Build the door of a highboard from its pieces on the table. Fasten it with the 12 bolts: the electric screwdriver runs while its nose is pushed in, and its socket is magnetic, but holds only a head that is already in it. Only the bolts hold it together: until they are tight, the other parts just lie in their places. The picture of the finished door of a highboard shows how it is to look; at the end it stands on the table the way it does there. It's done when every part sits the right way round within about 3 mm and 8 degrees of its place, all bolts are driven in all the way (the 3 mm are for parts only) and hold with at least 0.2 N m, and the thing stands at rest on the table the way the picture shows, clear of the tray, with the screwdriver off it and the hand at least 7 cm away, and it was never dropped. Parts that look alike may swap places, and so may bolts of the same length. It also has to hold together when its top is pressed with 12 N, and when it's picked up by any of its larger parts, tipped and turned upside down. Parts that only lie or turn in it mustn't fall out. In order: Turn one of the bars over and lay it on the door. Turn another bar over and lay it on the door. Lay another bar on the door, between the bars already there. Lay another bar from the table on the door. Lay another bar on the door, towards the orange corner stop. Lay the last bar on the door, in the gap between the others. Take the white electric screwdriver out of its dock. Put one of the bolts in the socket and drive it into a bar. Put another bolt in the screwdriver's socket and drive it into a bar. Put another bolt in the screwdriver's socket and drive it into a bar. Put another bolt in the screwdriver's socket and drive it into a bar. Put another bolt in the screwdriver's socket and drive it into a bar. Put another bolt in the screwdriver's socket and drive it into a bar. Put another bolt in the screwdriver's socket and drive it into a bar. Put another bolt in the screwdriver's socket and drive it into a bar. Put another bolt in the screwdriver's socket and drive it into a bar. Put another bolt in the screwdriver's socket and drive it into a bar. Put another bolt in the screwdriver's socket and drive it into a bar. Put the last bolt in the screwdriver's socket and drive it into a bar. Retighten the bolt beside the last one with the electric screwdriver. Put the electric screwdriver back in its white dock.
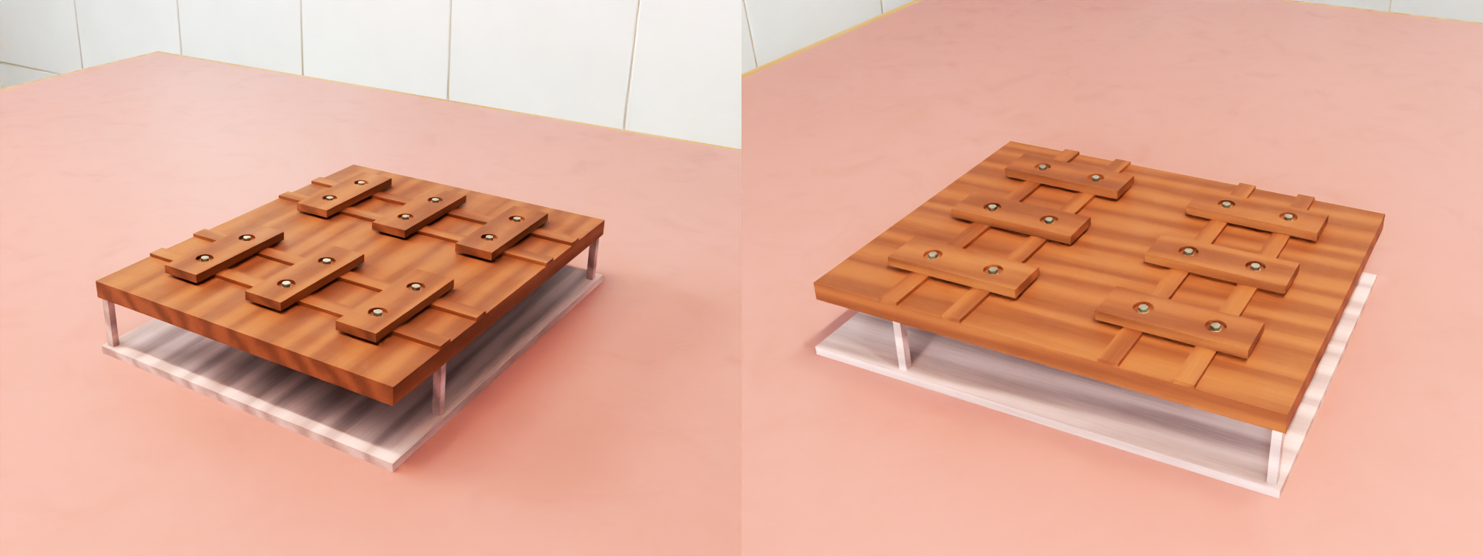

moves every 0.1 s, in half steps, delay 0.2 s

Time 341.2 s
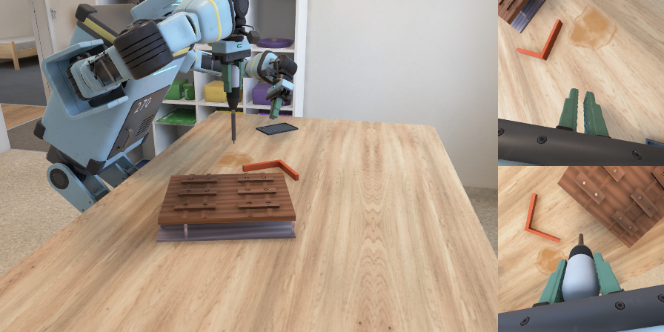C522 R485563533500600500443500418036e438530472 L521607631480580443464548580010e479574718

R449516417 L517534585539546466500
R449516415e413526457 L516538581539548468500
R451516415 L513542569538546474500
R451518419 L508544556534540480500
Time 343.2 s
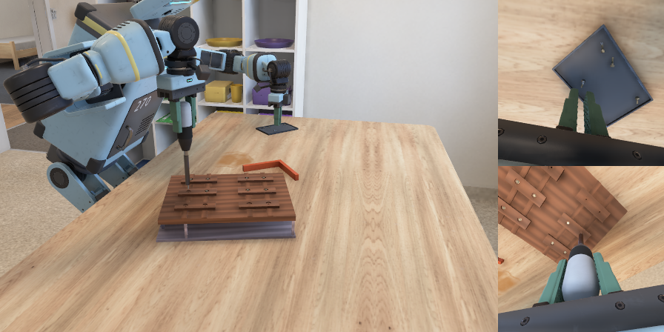C522 R460575491500600500443500418036e397544455 L527623662500600500537500593010e477571721

hold
hold
hold
hold
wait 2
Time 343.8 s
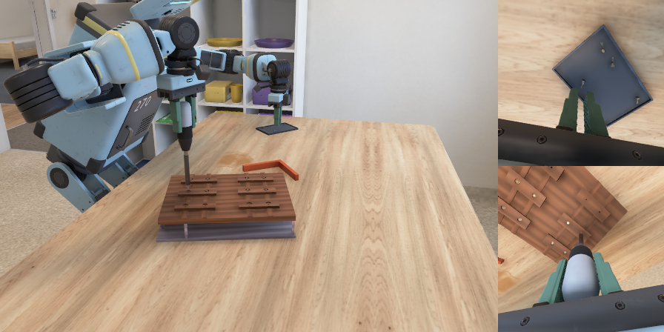C522 R460575491500600500443500418036e397544455 L527623662500600500537500593010e477571721

hold
hold
hold
hold
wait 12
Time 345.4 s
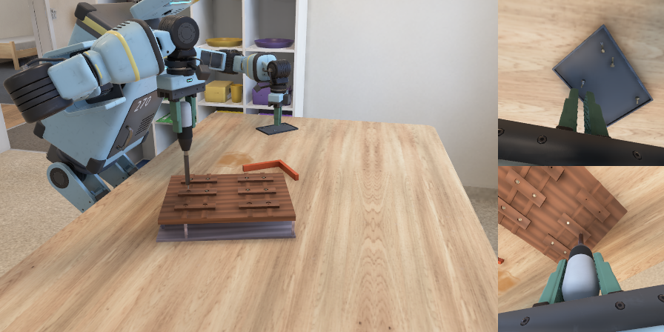C522 R460575491500600500443500418036e397544455 L527623662500600500537500593010e477571721

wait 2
R500502500
R500508500
R500510500
R500510500
R500510500
R500510500
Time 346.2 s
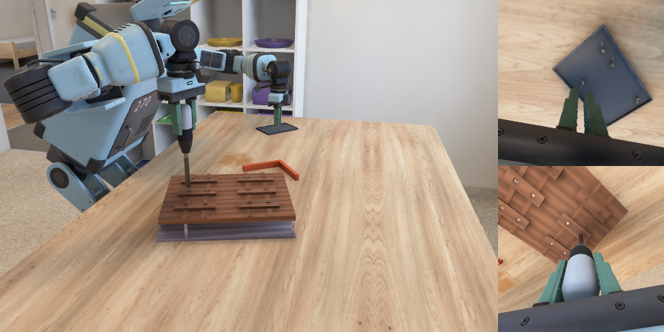C522 R460577491499600500443500418036e397545454 L527623662500600500537500593010e477571721

R500510500
R500508500
R500506500
R500506500
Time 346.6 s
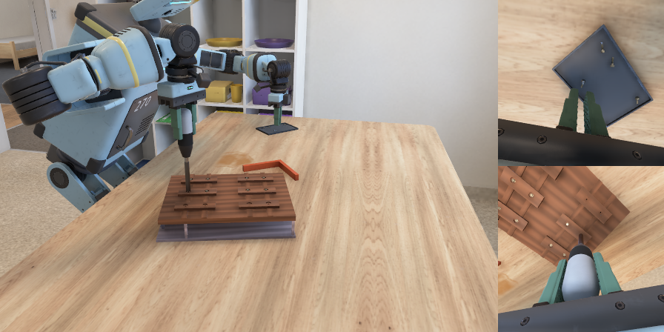C522 R460579491499600500443499418036e396546454 L527623662500600500537500593010e477571721

hold
hold
hold
R500508500
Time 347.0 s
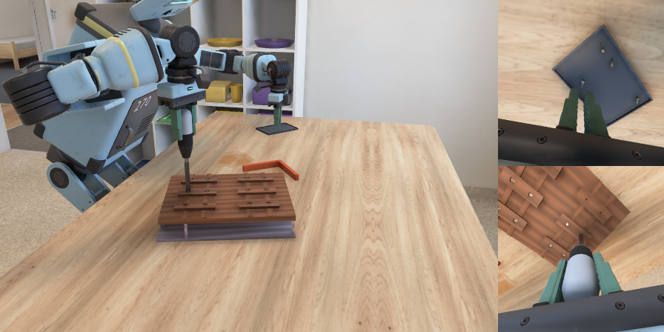C522 R460579491500600500443499418036e396546454 L527623662500600500537500593010e477571721

L496508500500502500500
R500508500 L488518503500504500500
R500508500 L488526505500504500500
R500508500 L492528505
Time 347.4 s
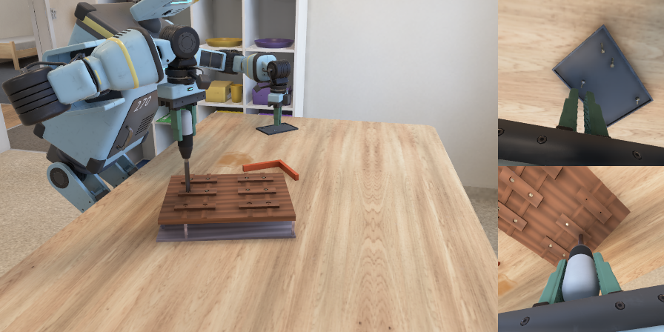C522 R460579491500600500443499418036e396546454 L526625662500600500538500592010e476571722

R500510500 L496524502500502500500
L500516500
L500508500
hold
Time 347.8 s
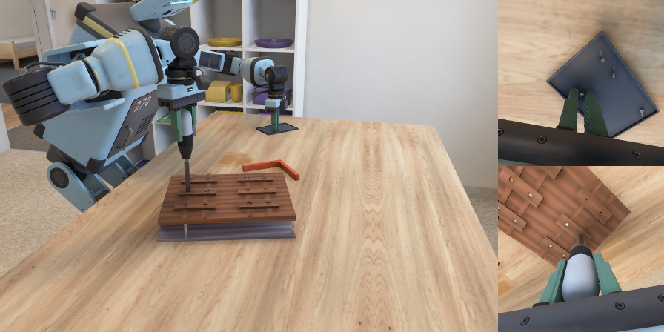C522 R460580491500600499443499418036e396546454 L524630663500600500540500592010e475573722

R500510500
hold
hold
L500500500500500500490
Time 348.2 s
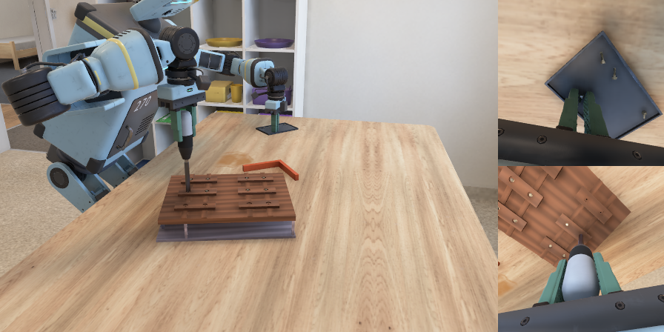C522 R460580491500600499443499418036e396546454 L524630663500600500540500592010e475573722

hold
R500510500
L502500498
L500498500
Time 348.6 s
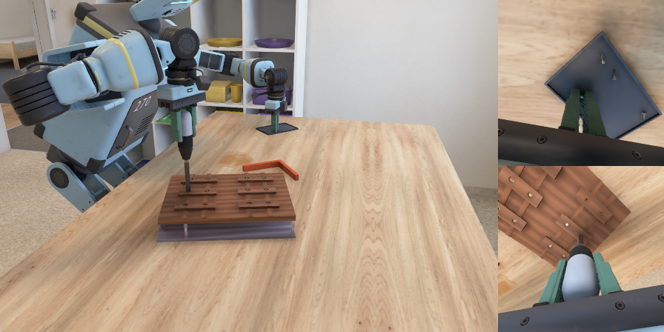C522 R460580491500600499443499418036e396546454 L524630663500600500540500592006e475573722

L499496508
R500510500 L497496512
L495502513
L497504508
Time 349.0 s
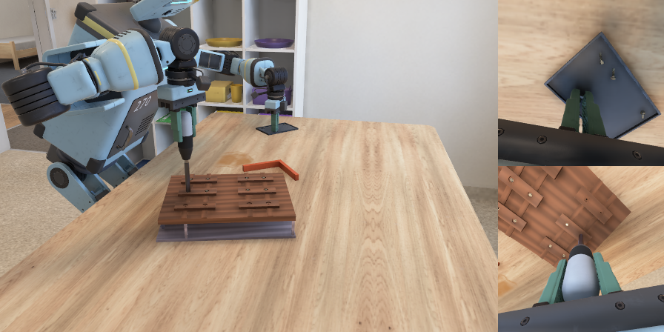C522 R460580491500600499443499418036e396546454 L524630665500600500540500592006e474572723

R500510500
L500500500500500500514
R500510500 L500500500500500500506
hold
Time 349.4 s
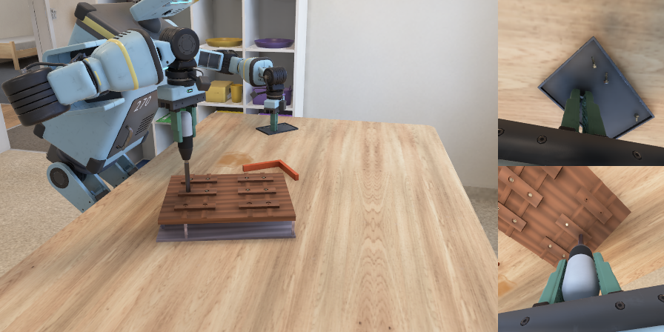C522 R460580491500600499443499418036e396546454 L523630666500600500540500592007e473571724

hold
R500510500 L502500498
L506500497
L510500495
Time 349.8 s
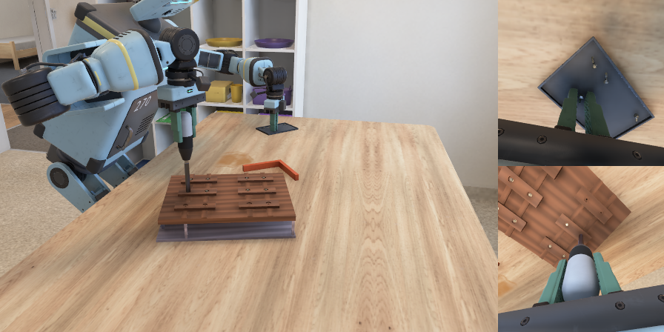C522 R460581491500600499443499418036e396546454 L523630666500600500540500592012e473571724

R500510500 L512498495
L512498495
R500510500
hold
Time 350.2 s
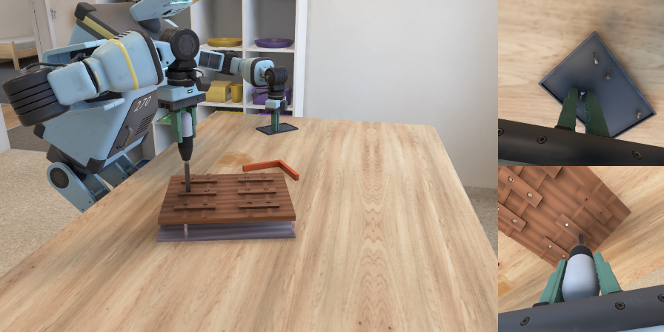C522 R460581491500600499443499418036e396546454 L525630665500600500540500592012e475572723

R500510500
hold
hold
hold
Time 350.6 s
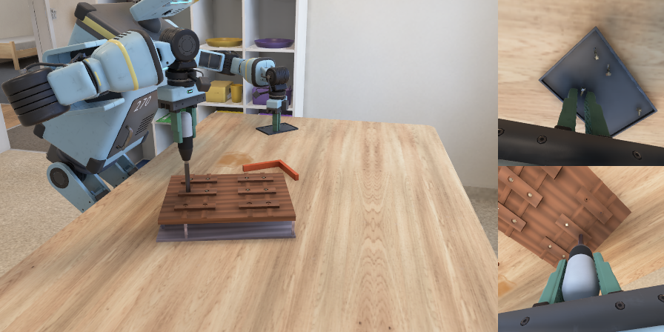C522 R460581491500600499444499417036e396546454 L526630665500600500540500592012e475572723

hold
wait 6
L502504498
hold
L502504500
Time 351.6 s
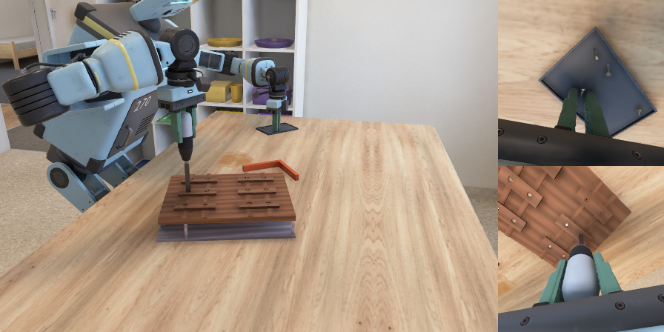C522 R460581491500600499443499418036e396546454 L526630665500600500540500592012e475572723

L502502500500500500488
hold
R502512500
hold
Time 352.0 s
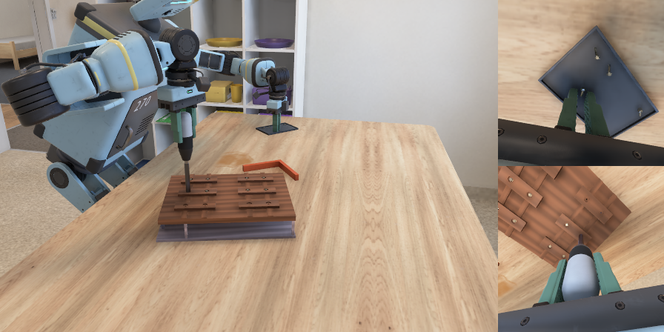C522 R460581491500600499443499418036e396546454 L526631665500600500540500592003e475572722

hold
hold
R500510500
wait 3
L500502500500500500509
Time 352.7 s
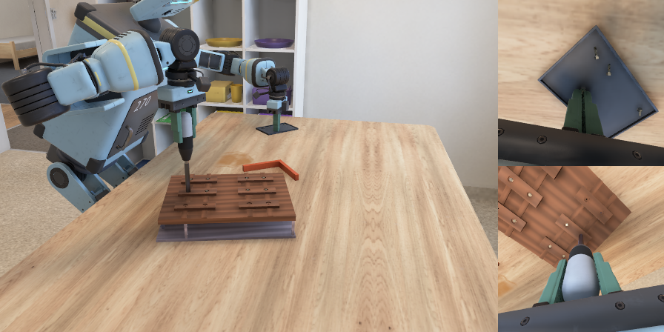C522 R460581491500600499443499418036e396546454 L526631665500600500540500592002e475572722

hold
hold
hold
hold
hold
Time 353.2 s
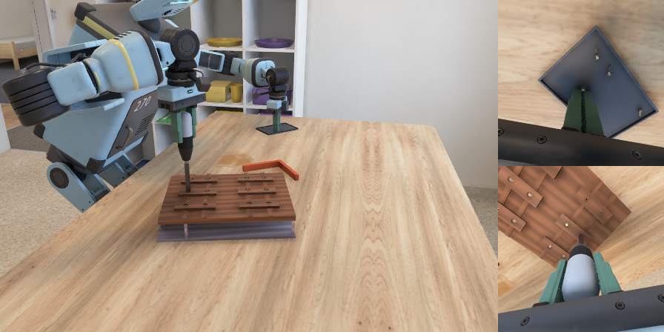C522 R460581491500600499443499418036e396546454 L526631665500600500540500592003e475572722

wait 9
R500508500 L500496500
R500502500 L500484500
R500494500 L501470494496496502500
R502484500 L499456486490488505500
R505476508 L495448472481478508500
R512468521 L489446451471464515500
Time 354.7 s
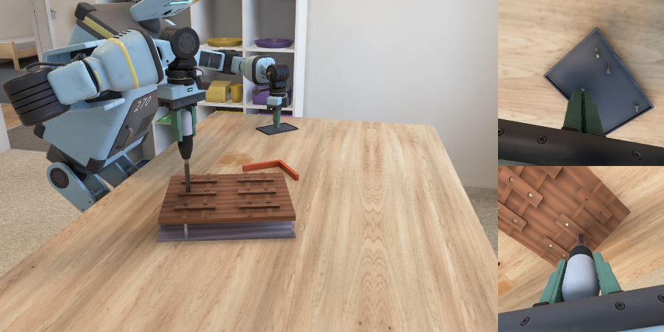C522 R460579491499600500443499418036e396546454 L526624664498600497536504593003e475571723

R524472540 L487450433464454524500
R538474560 L486458419461452528500
R548476574e584472520 L485466409461454532500
R550476579 L482472403463454536500
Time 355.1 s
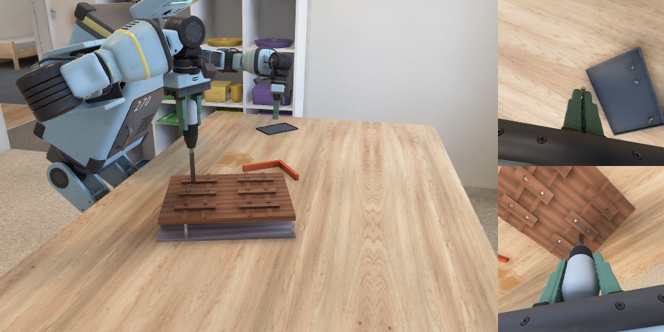C522 R465573500499600500443499418036e407543456 L523613649488595470503531595003e476571721

R551474581 L482476399464456540500
R551474583e587470541 L481476397466458542500e514526478
R553476583 L482476399466462546500
R553476583e572454553 L482476401469464549500
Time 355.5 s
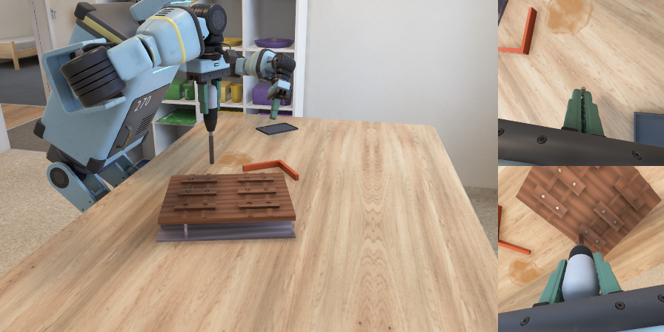C522 R477568518499600500443499418036e427536464 L519608627478577441460548578003e480576717

R553474583 L482476401469466553500
R551472583e567462564 L482476401469472555500
R551474583 L482474403469476555500
R553474581 L482474405472478557500
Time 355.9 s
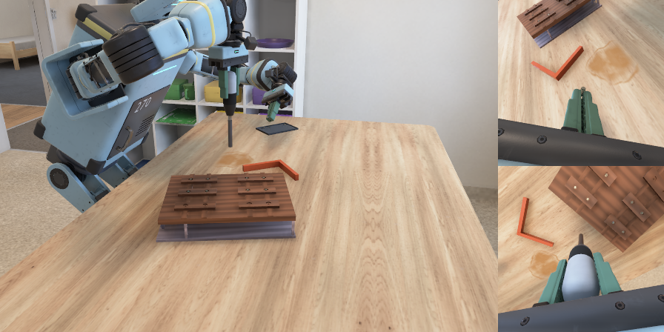C522 R488563536499600500443499418036e444527477 L515602605470550419425540553003e483585709

R553474581e556474575 L483474409474482559500
R551474583 L485476417477488555500
R551476583 L489482435482492542500
R551476583 L492488457487496529500
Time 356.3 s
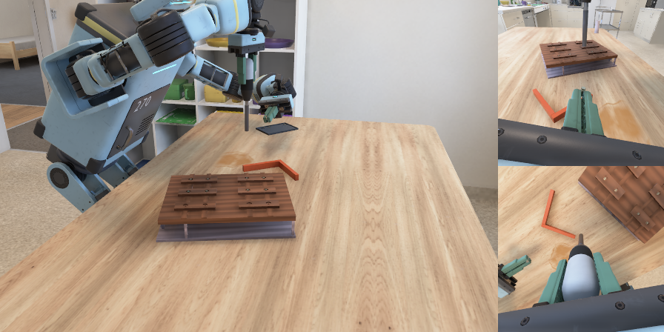C522 R500557555499600500443499418036e456522494 L512596585466519408407511536003e484596697

R548476580 L496492476492498517500
R544478572 L497498490
R536482557
R524488538
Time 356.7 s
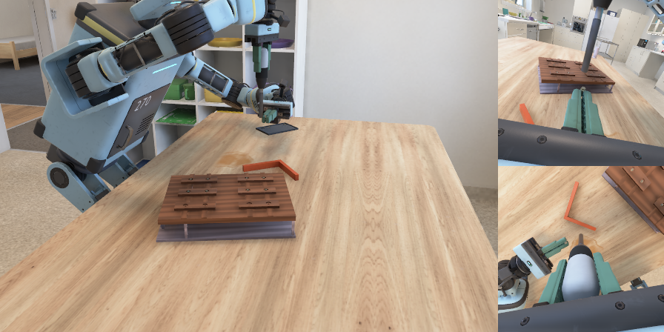C522 R510553572499600500443499418036e465519514 L511594579466507406406499534003e484600692

R514492519
R507494505
hold
R500498500
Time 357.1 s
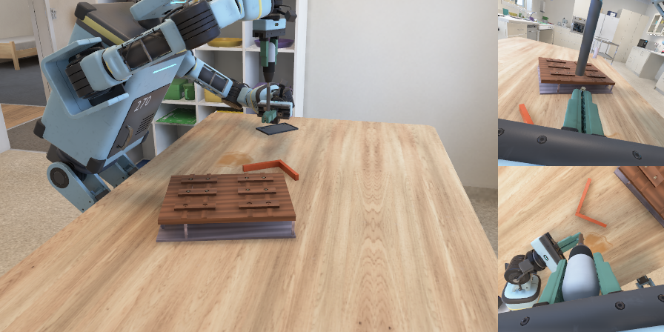C522 R514551578500600500443499418036e466518522 L511594579466507406406500534003e484600692

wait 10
R498500500
R492506503e498496496
R491508507
R489508507
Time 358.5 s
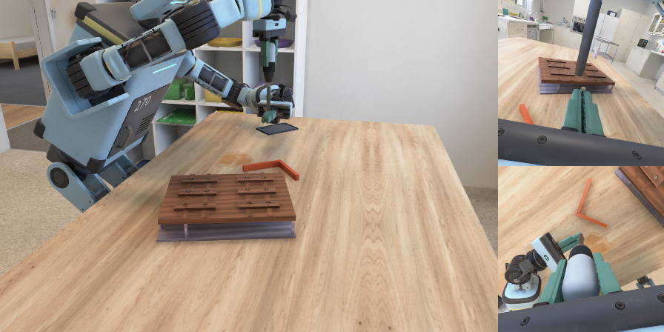C522 R513552578500600500443500418036e466518521 L511595579466507406406500534003e484600692

R490508505
R496510502 L500498500
R500510502
R500512500
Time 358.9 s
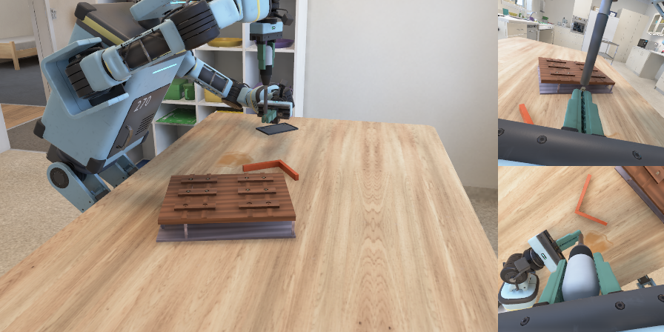C522 R511554579500600500443500418036e466519520 L511594579466507406406500534003e484600692

R498512500
R500514500
R500512500
hold
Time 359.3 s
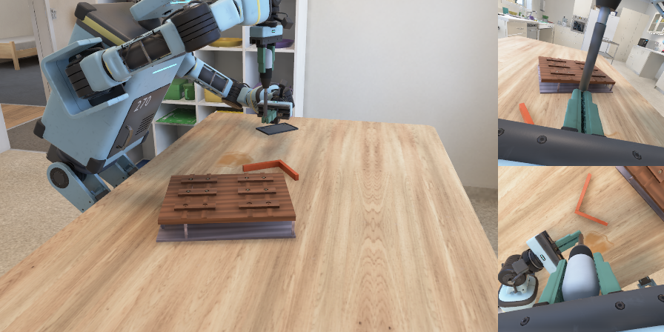C522 R511557579500600500443499418036e467520520 L511595579466508406406500534003e484600692

hold
R500506502
L500496500498500500509
R500504502
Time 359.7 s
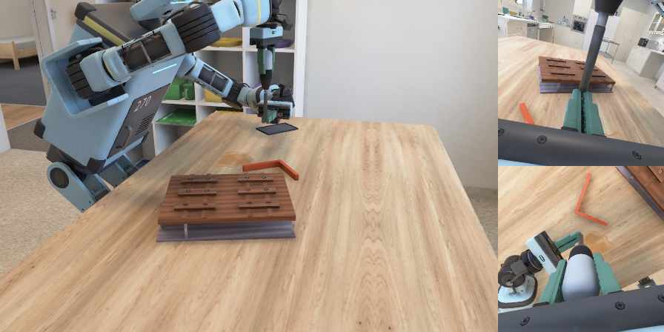C522 R511557579499600499443499418036e467520520 L511595579466508406406500534003e484600692

R500502500
hold
hold
hold
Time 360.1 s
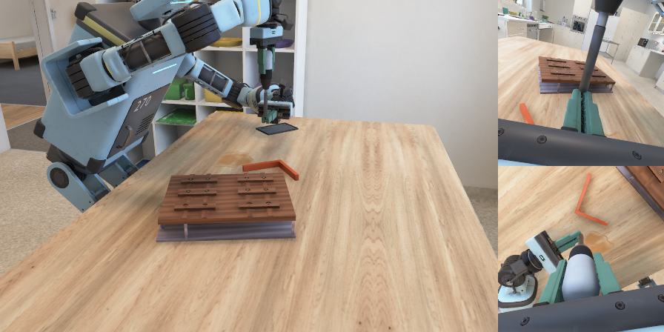C522 R511557580500600500443499418036e467520520 L511595579466508406406500534003e484600692

hold
hold
hold
hold
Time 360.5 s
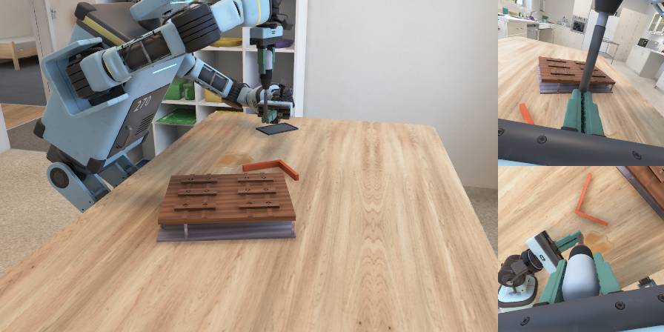C522 R511557580500600500443500418036e467520520 L511595579466508406406500534003e484600692

hold
hold
hold
hold
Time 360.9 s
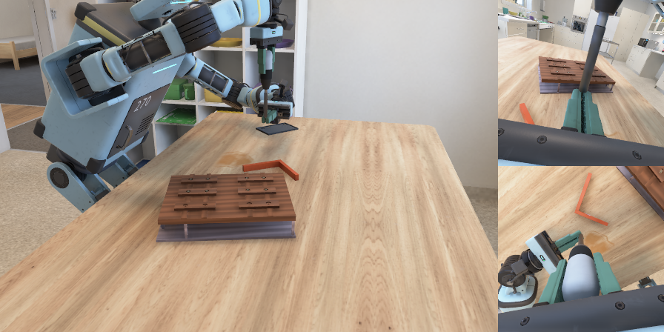C522 R511557580500600500443500418036e467520520 L511595579466508406406500534003e484600692

hold
hold
hold
hold
